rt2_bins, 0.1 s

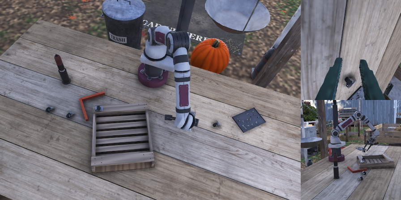R 239 275 70, -56 19 -81, -83 -9 56, 31. Camera 806 200 986, -54 -13 -83, -33 94 7

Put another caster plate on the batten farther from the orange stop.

0 123 144 126 140 118 150 155
